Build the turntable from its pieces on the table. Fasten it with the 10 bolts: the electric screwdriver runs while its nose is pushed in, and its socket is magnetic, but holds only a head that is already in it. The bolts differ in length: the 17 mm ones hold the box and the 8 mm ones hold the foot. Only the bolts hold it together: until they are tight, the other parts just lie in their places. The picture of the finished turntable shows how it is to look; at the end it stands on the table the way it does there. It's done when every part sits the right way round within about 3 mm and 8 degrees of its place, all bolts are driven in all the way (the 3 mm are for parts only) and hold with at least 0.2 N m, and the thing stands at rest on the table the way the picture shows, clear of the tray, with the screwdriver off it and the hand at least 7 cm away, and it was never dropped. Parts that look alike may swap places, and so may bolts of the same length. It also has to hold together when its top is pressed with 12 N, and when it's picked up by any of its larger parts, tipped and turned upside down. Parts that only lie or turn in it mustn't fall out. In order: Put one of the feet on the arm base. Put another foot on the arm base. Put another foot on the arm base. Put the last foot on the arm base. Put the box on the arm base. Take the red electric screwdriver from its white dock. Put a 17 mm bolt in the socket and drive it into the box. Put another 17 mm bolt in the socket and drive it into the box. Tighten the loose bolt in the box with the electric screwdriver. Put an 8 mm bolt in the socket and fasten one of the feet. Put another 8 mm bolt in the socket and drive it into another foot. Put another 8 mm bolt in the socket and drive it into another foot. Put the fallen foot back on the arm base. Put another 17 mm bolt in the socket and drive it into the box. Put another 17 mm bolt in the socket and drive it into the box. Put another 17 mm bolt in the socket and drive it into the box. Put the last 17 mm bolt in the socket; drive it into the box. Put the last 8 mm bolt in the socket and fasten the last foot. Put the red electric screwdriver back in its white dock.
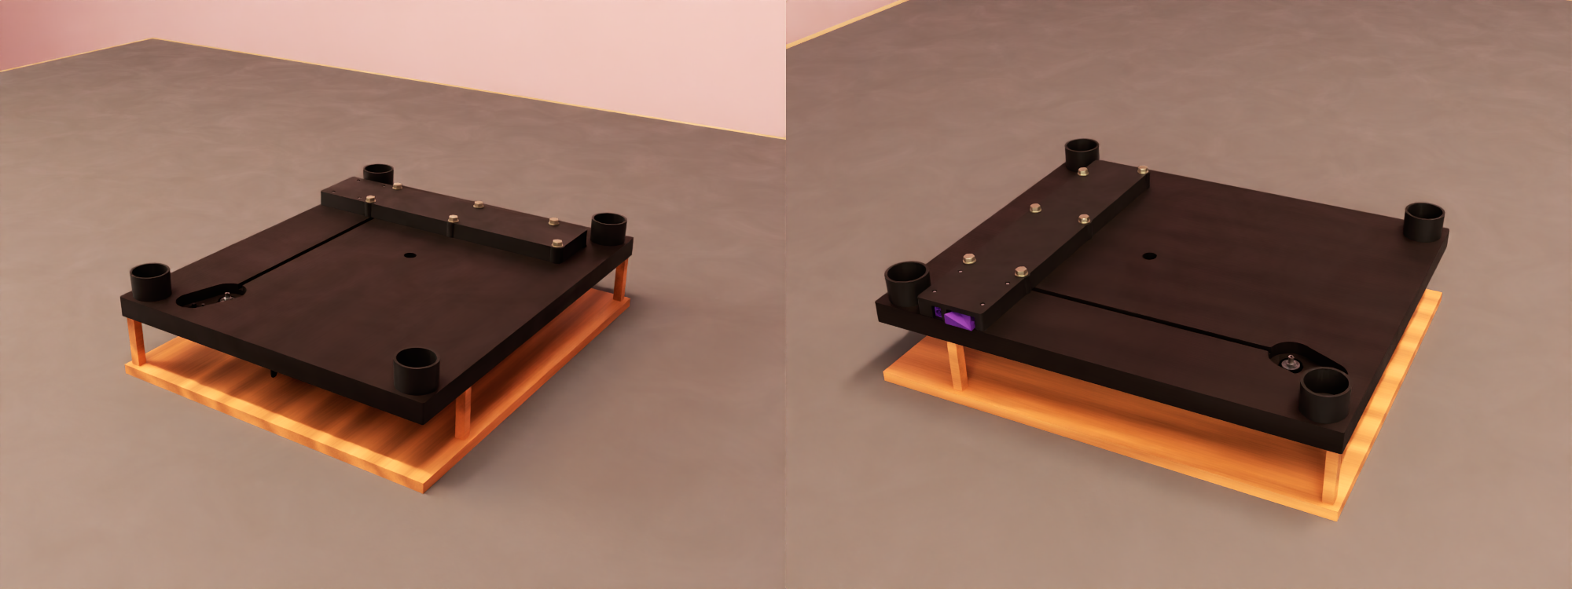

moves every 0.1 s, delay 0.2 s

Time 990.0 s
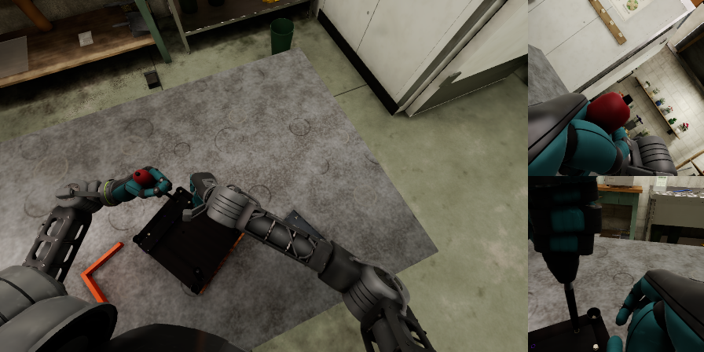C569 R447658295452587486474501596007t518532606i518563607m506543574r490540566e556627234 L445622285587497451451501413000t535436602i520461567m506462567r491465561e380619198

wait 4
Lm500493492
hold
Li500492490
Lm501493491
hold
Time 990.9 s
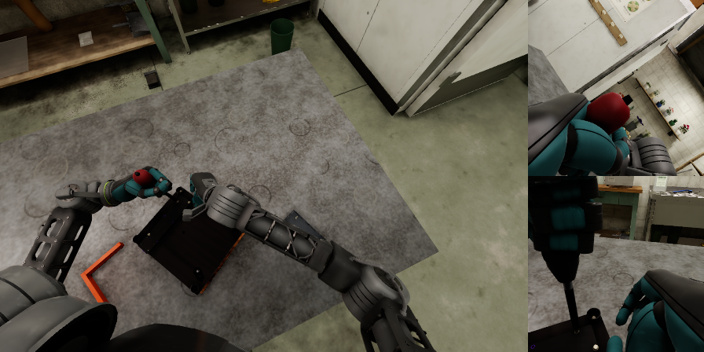C569 R447658295452587486474501596007t518532606i518563607m506543574r490540566e556627234 L445622284588497452452501412000t535436602i520461567m505462567r490465561e380619198

hold
hold
Li501492490
Lt500498499
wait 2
Li502492489r499493493
hold
Lm500494491
Lt499499499i501492490
hold
Lr499492494
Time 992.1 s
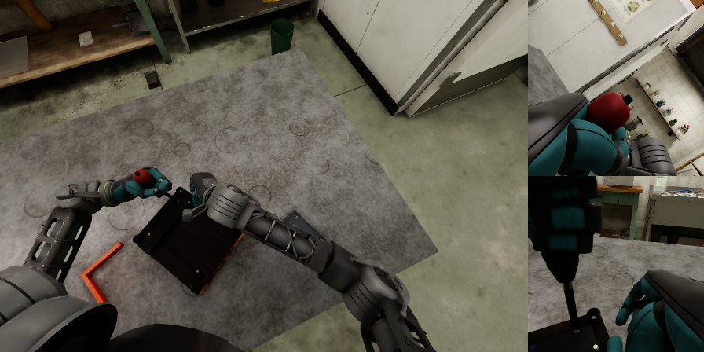C569 R447658295452587486474501596007t518532606i518563607m506543574r490540566e556627234 L445622284588497452452501412000t535435602i520462567m506462566r490466560e380619198

hold
hold
hold
Lm499493492
hold
hold
Lm500493492
hold
hold
Lr500492494
hold
hold
hold
Lm501493492
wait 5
Lr499492495
hold
hold
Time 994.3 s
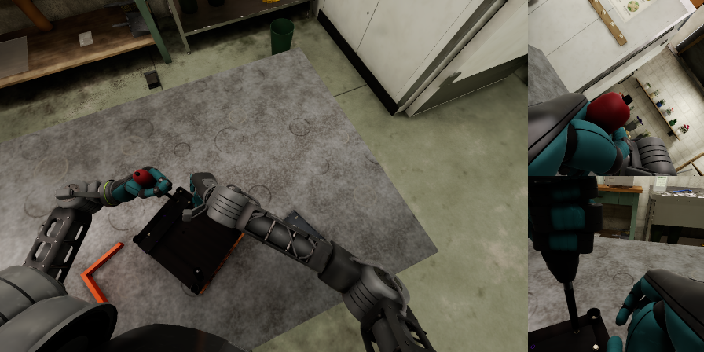C569 R447658295452587486474501596007t518532606i518563607m506543574r490540566e556627234 L445622284588497452452501412000t535436602i520461567m506462567r491465561e380619198

Lm500493491
hold
hold
Lr499492494
hold
Lm499494491
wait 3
Lr500493493
Li501492491
Lm500493492
R502496501 L500495500
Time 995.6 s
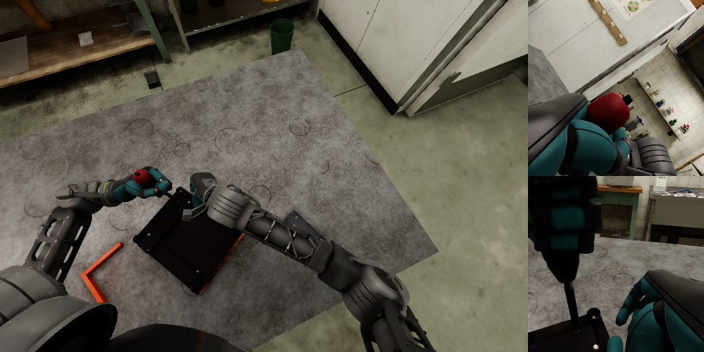C569 R447658295452587486474501596007t518532606i518563607m506543574r490540566e556627234 L445622284588497452452501412000t535436602i520462567m505462567r490465561e380619198

R504490502 L500489500m501493492
R509485503500499500500 L502476501
R515481502500498500500 L505463503501502500500
R522485500501494498500 L511457509502504498500e487500521
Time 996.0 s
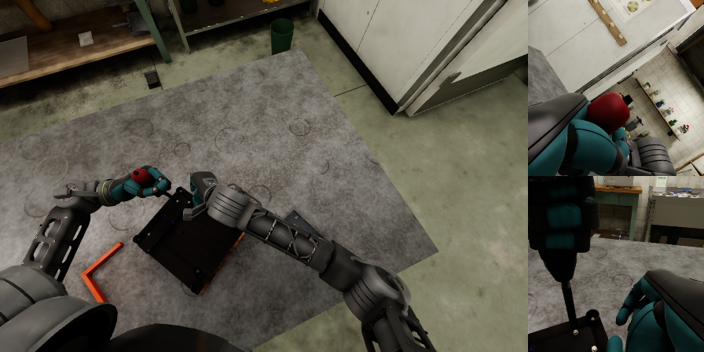C569 R448657295452587486474501596007t518532606i518563607m506543574r490540566e557627234 L445620284588497452452501412000t535436602i520461567m505462567r491465561e380618198

R528493497501488496500i500499500 L518457516503507496500r499492494
R532500495501484495500 L525468524504510494500
R532504494502482496500 L531484531505512492500
R530507492502482496500 L536492534504513491500i501492490
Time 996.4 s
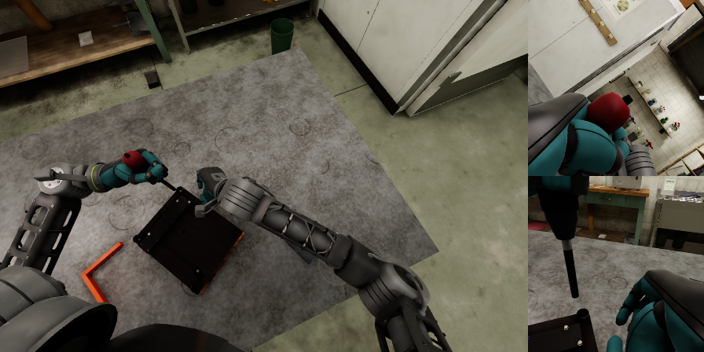C569 R457651294456588483465501594007t518532606i518563607m506543574r490540566e566623236 L450603288584496447447504415000t535436602i520461567m506462567r491465561e375619206

R530507491502482495500 L539491533504513492500
R529506491502482495500e524484500 L538486533504513492500
R529505492503482496500 L535482532504512492500
R529504493503483496500 L529482527503510493500
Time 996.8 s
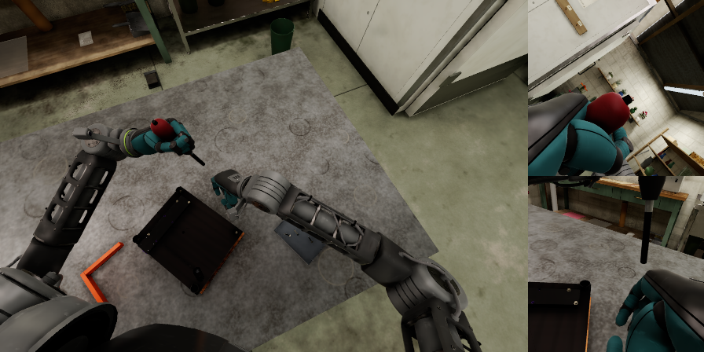C569 R470653290468592476441501581006t518532606i518562607m506543574r490540566e578617235 L464597301571489431433517428000t535436602i520461567m506462567r490465561e378627236

R529503491503483496500 L523486520502508494500
R529502490504482497500 L513492511501505497500m500494491
R529500490504482497500 L505496504
R529500490504482497500
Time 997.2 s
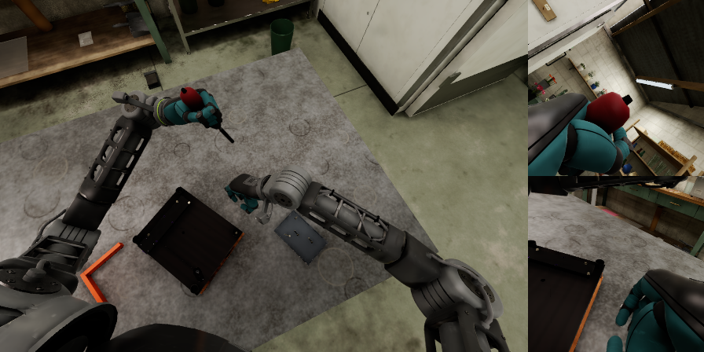C569 R483655287481594474423502563006t518532606i518562607m506543574r490540566e587612234 L476590312557485420424528441000t535436602i520461567m506462567r490465561e390630259

R530501490504482497500
R531501491504482497500 Lr500492494
R531499491504483498500 Lt499498499
R530499491504483498500 L500500500501500500500m499493492
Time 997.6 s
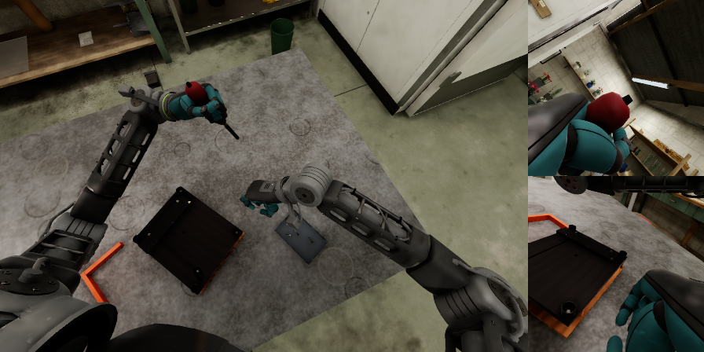C569 R497656282492597476409502541006t518532606i518562607m506543574r490540566e594608231 L477589313556484419424528442000t535436602i520461567m506462567r490465561e392630261

R530499491505482498500e515489491
R531501490505482499500 Lt500499500
R532505490505482499500
R532512489505483499500 L500499500r499492494
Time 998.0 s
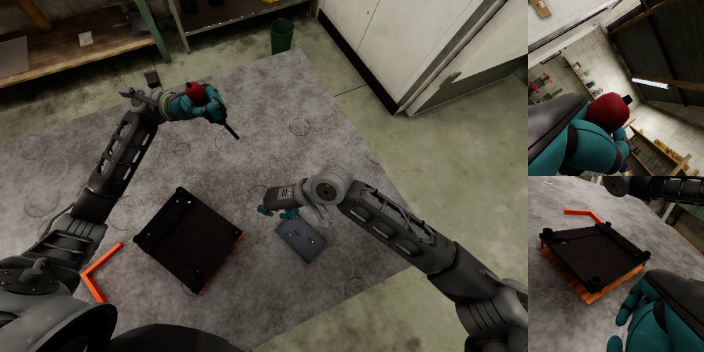C569 R510655279500598482401503516006t518532606i518562607m506543574r490540566e601604226 L477590313556484419424528442000t535435602i520461567m505462567r491465561e392630261

R532518489505483500500
R531525489504482500500 Lm500493491
R530531491504483500500 Lt499498498
R525530493504486500500
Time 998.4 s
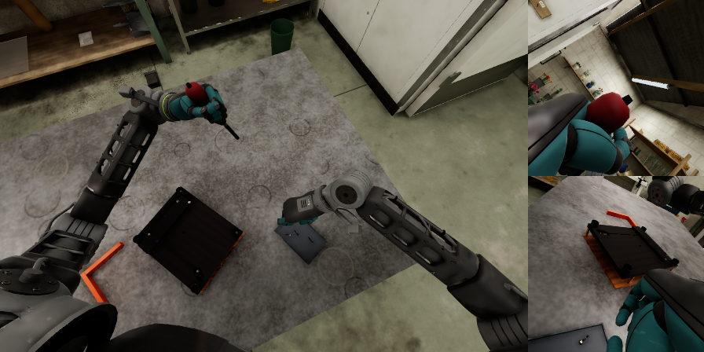C569 R524660274504599490401503490006t518532606i518562607m506543574r490540566e606603219 L477590313556484419424528442000t535436603i520461567m505462567r490465561e392630261

R519525495503489500500 Lm501493491
R511515498502493500500
R504506499501497500500 Lt499498499
R501501500 Lt499499499
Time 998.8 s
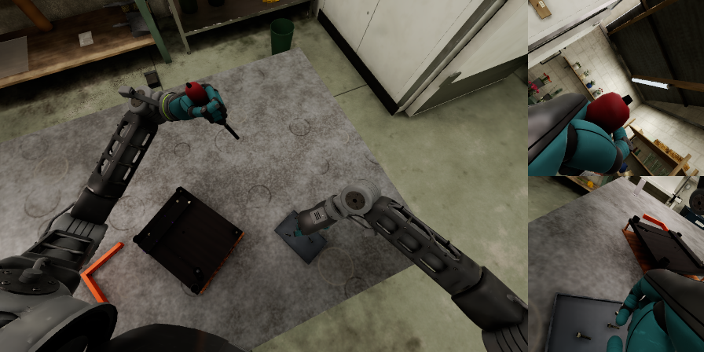C569 R535672271505600497405504469006t518532606i518562607m506543574r490540566e608605215 L477590313556484419424528442000t535435602i520461567m505462567r490465561e392630261

Lt500499500
hold
hold
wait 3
Lt499498498
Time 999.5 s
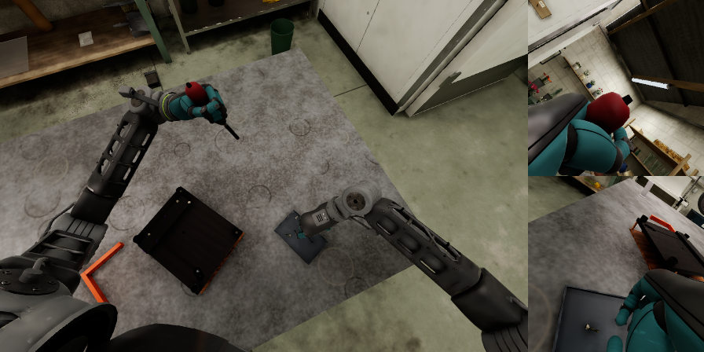C569 R537674271505600498406504467006t518532606i518562607m506543574r490540566e608605214 L477590313556484419424528442000t535435602i520461567m506462567r490465561e392630261

hold
Lm500494491
hold
Lt499498499
hold
hold
Lt499499499
Lt500499500
Lm499493491
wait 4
Lt499498498m500493492
hold
hold
Lm501493491
Lt499498499
hold
hold
Lt500499500
R500501499
R500506495
R500511491500501500500
R500515489e503501492
R500516489500502500500
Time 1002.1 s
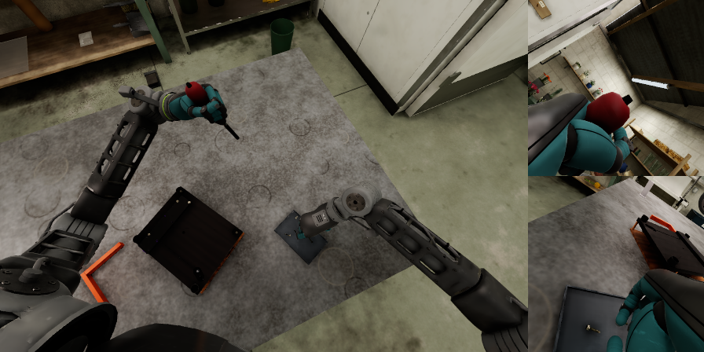C569 R537675270505600498406504467006t518532606i518562607m506543574r490540566e608606214 L477590313556484419424529442000t535436603i520461567m506462567r490465561e392630261

R500514493 Lt499498498
R500510498 Lm500494491
R500507500
R500504500
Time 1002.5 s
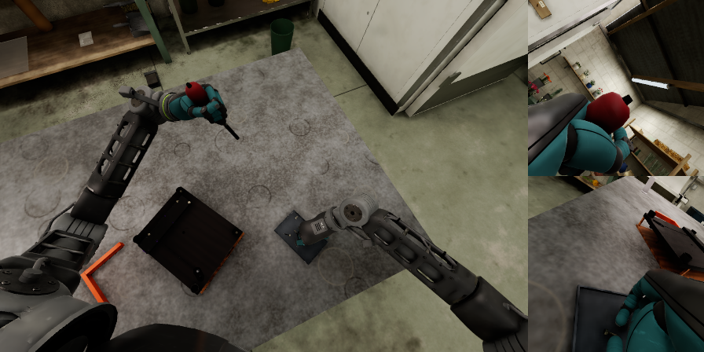C569 R537681266505600497405504469006t518532606i518562607m506543574r490540566e608607211 L477590313556484419424528442000t535436603i520461567m506462567r490465561e392630261

R500502500 Lt499498499
hold
Ri500500501
Ri499500502 Lt499499499
Lt500499500
Lm499493492
hold
Rt500501500i500500501
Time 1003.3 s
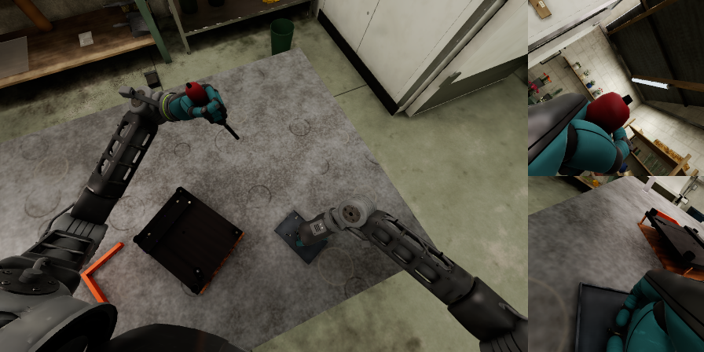C569 R536683266505600497405503469006t518532606i518561607m506543574r490540566e608608211 L477590313556484419424528442000t535436603i520461567m505462567r490465561e392630261

R501503500t500503499i500498499m500500499r500500499 Li502493489
Rt501505498i501496498m500500497r500500497 Lt499498498
Rt500506498i501495498m500500497
Rt500504499m500500497r500500497 Lt499499499m500493491
Ri500497500m500500497r500500497 Li501492490
Rt500500501i500500501m500500497r500500497
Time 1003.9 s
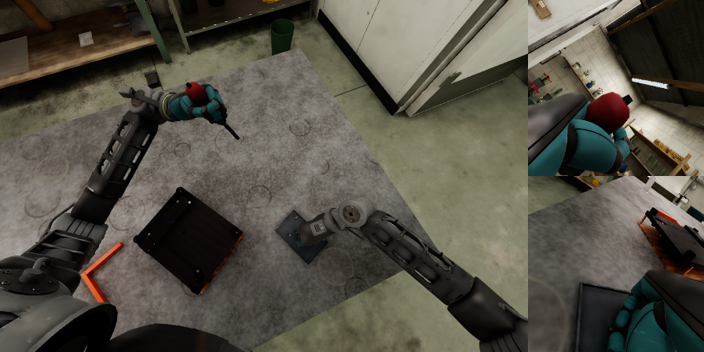C569 R536683266505600497405504469000t518536604i519558605m506543572r490541563e608608211 L477590313556484419424528442000t535435602i521462567m505462567r490465561e392630261

R500501499t500501500i500498501m500500497r500500497 Lm501493491
Rt500503499i500497500m500500497r500501497
R500501499m500500497r500501497
Rt500503499i500497500m500500497 Li501492490
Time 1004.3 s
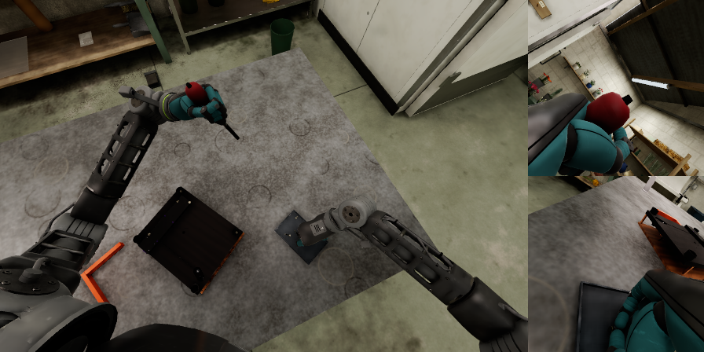C569 R536683265505600497405504469000t518538605i519555605m507543568r490541560e608608211 L477590313556484419424528442000t535436602i520462567m505462567r490465561e392630261

R498501500m500501498r500501498
R497501499500500502500t500503499m500501498
R497501499499500506500t500503499m500501499r500501499
R498501498498500508500t500502499i500499500
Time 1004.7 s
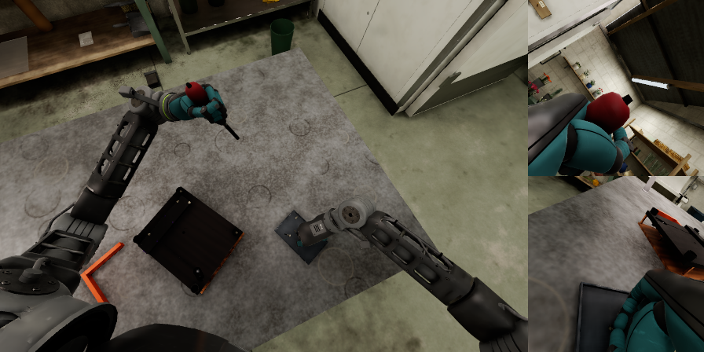C569 R536683265505600497405504469000t518539604i519553605m507543564r490542557e608608211 L477590313556484419424529442000t535436602i520462567m506462567r490465561e392630261

R499500499498500506500t500501500i500499500
Rt500499500i500501500m500499501r500499501
Rt500497500i500503499 Lm500493491
Rt500499500i500501500
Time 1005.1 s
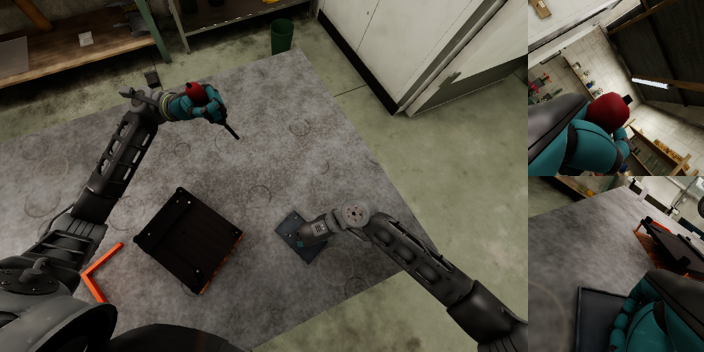C569 R535683265496600495405495469000t518539605i519553606m507544563r490543556e608609209 L477590313556484419424528442000t535436602i520462567m506462567r490465561e392630261

R499502500t500498500i500501500
R499503500t500498502i499502502m500500510r500498509
R500503500t500501501i500500501m500500509r500499508
R500504500t500504500i500498500m500501504r500500504 Lm499493492
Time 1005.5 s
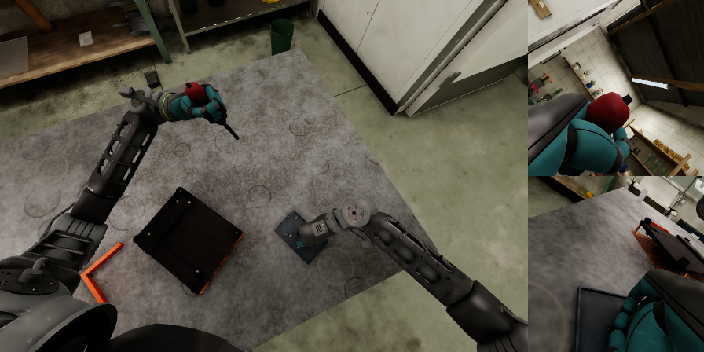C569 R535683265496600495405495469000t518538604i519555606m507543564r490542557e607609209 L477590313556484419424528442000t535436602i520462567m506462567r490465561e392630261

Rt500504499i500497499m500500497r500500497 Lr499493493
R499505500r500500497
Rt500503500i500497500m500500497r500500497
Rm500500497r500500497
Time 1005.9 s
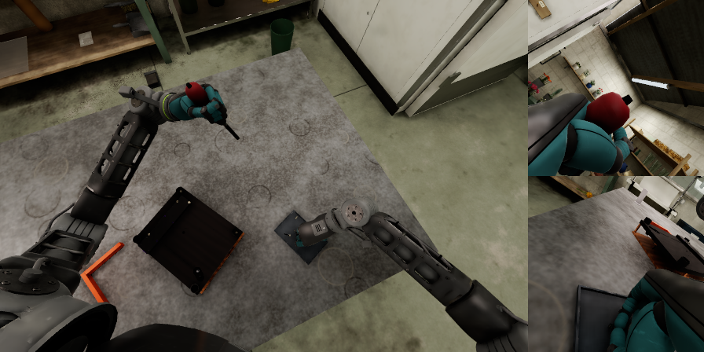C569 R535684265496600495405494469000t518540604i519554605m507544570r490541563e607609209 L477590313556484419424528442000t535436602i520462567m505462567r490465561e392630261

R500504500m500500497r500501497 Lr500492494
R500503500m500500497r500501497 Li500492491m500493491
Rm500500497
R500502500m500501498r500501499 Lm501493491
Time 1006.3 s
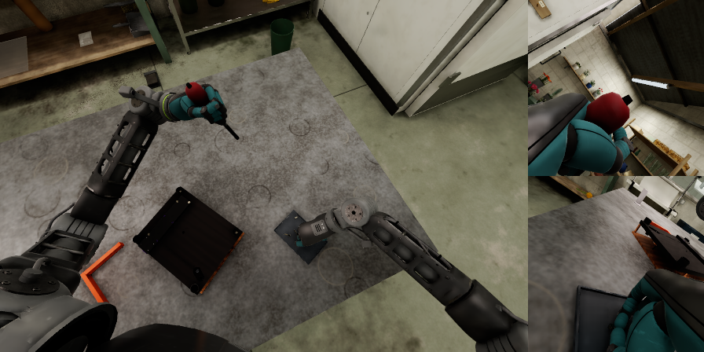C569 R535684265496600495405494469000t518540604i519554606m507543566r490541558e607609210 L477590313556484419424529442000t535436602i520462567m505462567r490465560e392630261

Rr500501499
R500501500t501504499i501496499m500501499 Li501492490
Rr500501499 Lt500498499
R500501500
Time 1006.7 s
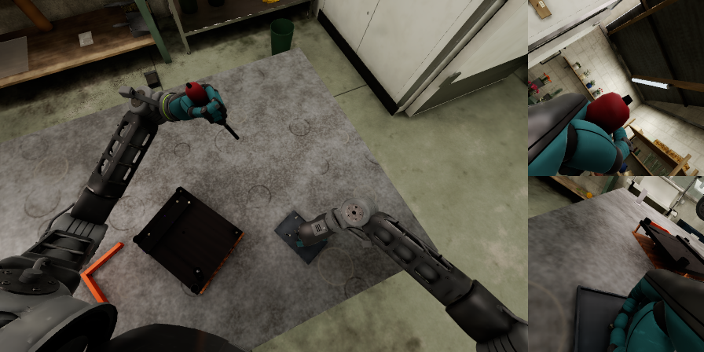C569 R535683265496600495405494469000t518540604i519554606m507544563r490542556e607609209 L477590313556484419424528442000t535436602i520461567m506462567r491465561e392630261

R500501499t500504498
Lt499498499i502492490r499492494
hold
hold
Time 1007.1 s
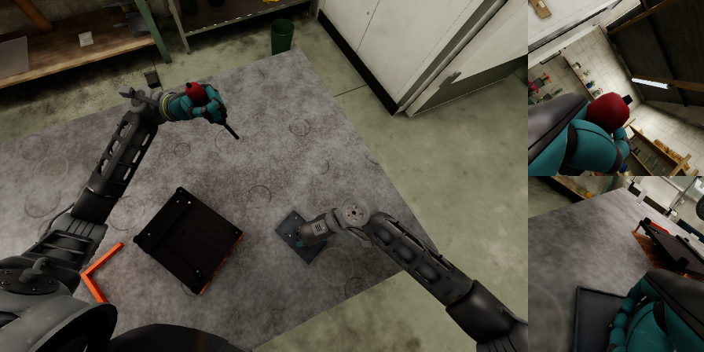C569 R535683265496600495405494469000t518541605i520554607m507545563r490543556e607609209 L477590313556484419424529442000t535435602i520461567m506462567r491465561e392630261

Lt499499499
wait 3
R500500500
R500499500 Li501492490m500493492
R500498500
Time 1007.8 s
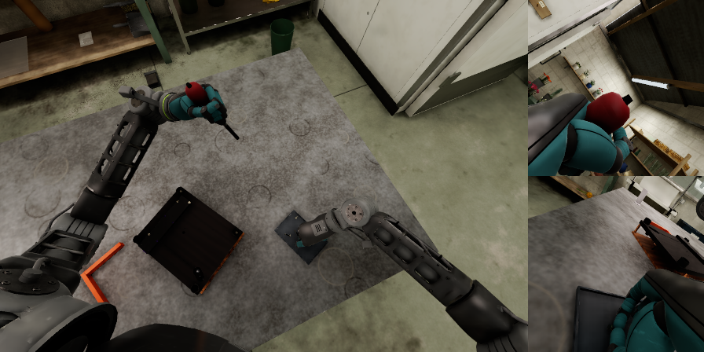C569 R535683265496600495405494469000t518541605i520554607m507545563r490543556e607609209 L477590313556484419424528442000t535435602i520461567m506462567r490465561e392630261

R501497500t501502500i500497499m500500501r500500501
R501495500t501503499m500500502r500499502
R500494500t501504499i500496498 Lt500499500
R499493500t501505497i501495497m499500500
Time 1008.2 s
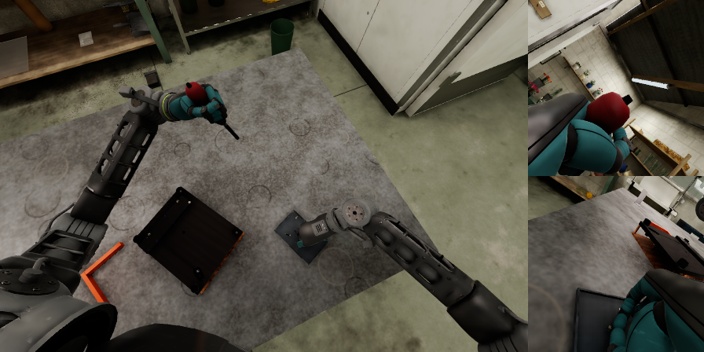C569 R535682265496600495405494469000t518540605i519553607m507545563r490543556e608609209 L477590313556484419424528442000t535435602i520461567m506462567r490465561e392630261

R499492501r500501499
Rm500501499
Lm499493491
Rm500500499
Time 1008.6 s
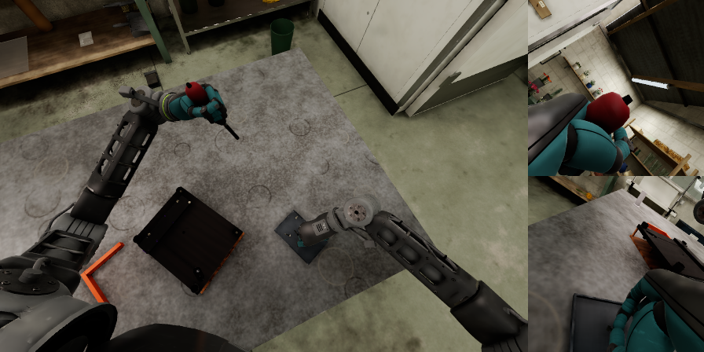C569 R535679265496600495405495469000t518541605i519553607m506545564r490543557e608608209 L477590313556484419424528442000t535436603i520461567m506462567r490465561e392630261

R500500500t500505497
hold
hold
Lm500493491
Lt499498499
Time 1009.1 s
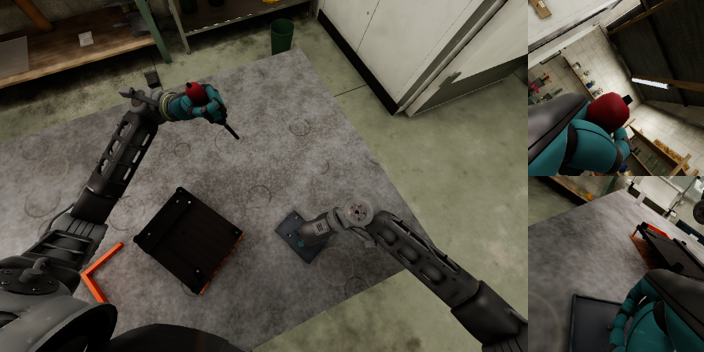C569 R535679265496600495405494469000t518541605i519553607m506545563r490543556e608608209 L477590313556484419424528442000t535436603i520461567m505462567r490465561e392630261

Lt499498498
Lt499499499m501493491
hold
Li500492490r500492495
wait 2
Li501492490
Lr499492494
Lt500498499
hold
Lt499498499
hold
Lm500493491
hold
Li502492490
Lt499498498
Lr499493493
Lt500499499
hold
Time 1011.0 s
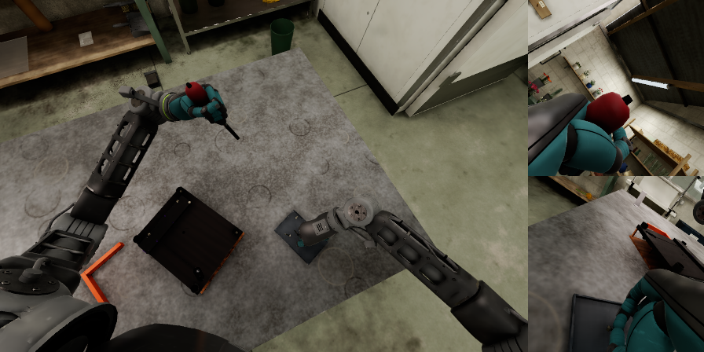C569 R535679265496600495405494469000t518541605i519553607m506545563r490543556e608608209 L477590313556484419424528442000t535435602i520461567m506462567r490465561e392630261

hold
R500497500 Lt499499500i501492490
R501487500 Lr500492494
R502477502499502499500
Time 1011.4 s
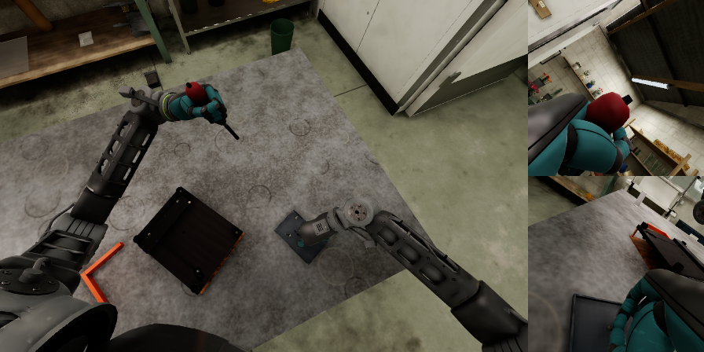C569 R535679265496600495405494469000t518541605i519553607m506545563r490543556e608608209 L477590313556484419424528442000t535435602i520461567m506462567r490465561e392630261

R502470506495507499500e506488505 Lm499493491
R501468510491511499500
R501470511489513499500
R501476511489514499500
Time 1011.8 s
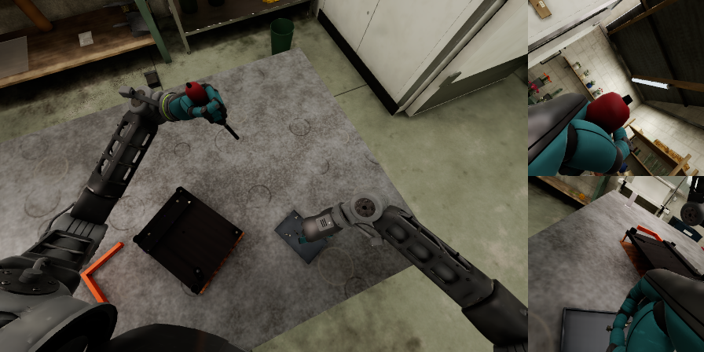C569 R535669266497599491403494476000t518541605i519553607m506545563r490543556e610604210 L477590313556484419424528442000t535436602i520461567m505462567r491465561e392630261

R501482511489514499500t501505497
R501487511489515499500
R501492511489515500500 Lm500493492r499492494
R501496511489514501500
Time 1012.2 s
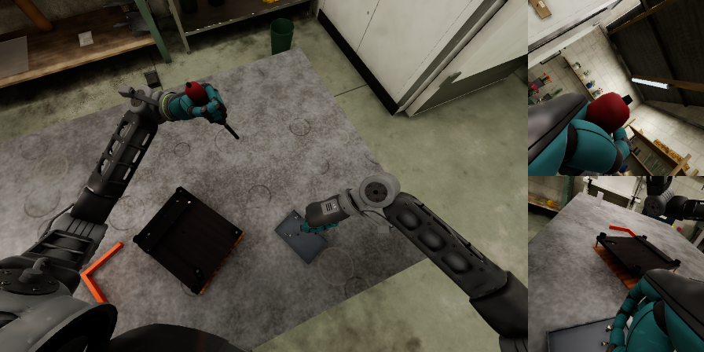C569 R536659270495597475400494497000t518541605i519553607m506545563r490543556e611601213 L477589313556484419424528442000t535436602i520461567m505462567r491465561e392630261

R502499511489514502500
R503500511490514502500 Lm501493491
R503501511490514503500
R503501510490515503500e500500500
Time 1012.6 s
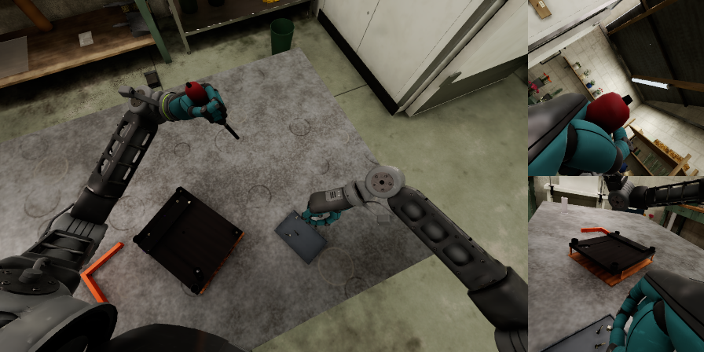C569 R536657274486591462402494520000t518541605i519553607m506545563r490543556e610602214 L477589313556484419424528442000t535436602i520461567m505462567r490465561e392630261

R503500510490515504500
R504500510490514505500 L502500498501500499500
R503501510490514505500 L509502491501500498500
R503501509491514505500 L517505483502500498500e504506491
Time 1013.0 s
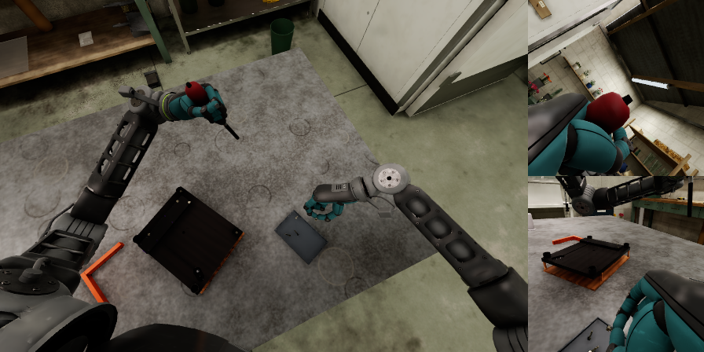C569 R537657278472584453409493542000t518541605i519553607m506545563r490543556e610602214 L477590313556484419424529442000t535436602i520461567m506462567r490465561e392630261

R503501509492515506500 L526508476503500497500
R503501509492515507500 L531510472503500496500
R504502509492514507500 L532511470503499495500
R504502509492514507500 L531512470503499495500
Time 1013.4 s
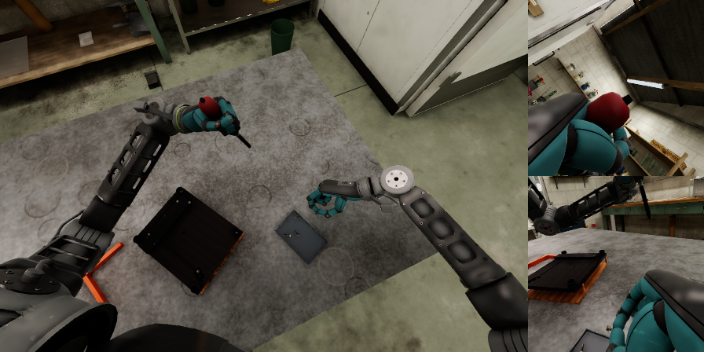C569 R537657282455574450421493561000t518541605i519553607m506545563r490543556e609605212 L486592305555484418425533443000t535436602i520461567m506462567r490465561e395633258

R503502509492515508500 L533511469503500496500m500493491e515511484
R503502508493515509500 L535510469503500496500
R503501508494514509500 L535511468503500496500
R503501508494514509500 L535513468503499496500i500492490
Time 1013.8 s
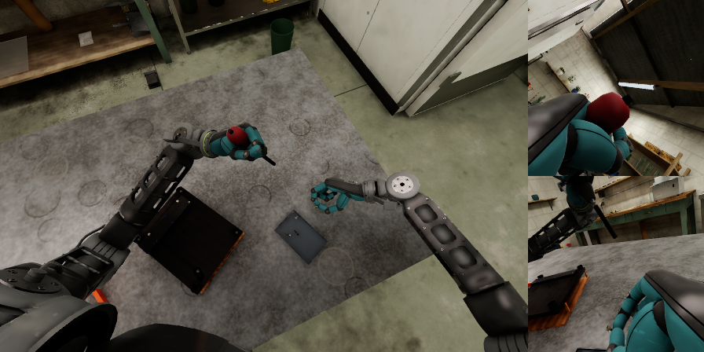C569 R538657286437562453437493577000t518541605i519553607m506545563r490543556e609607209 L500597291554482418428541444000t535436602i520461567m506462567r490465561e402639250

R502500508495515509500e500505489 L534514469503499496500
R502499508495515510500 L533515472503500496500
R503498508496514510500 L530516478503500496500i501492490
R503499507497513510500 L525516485
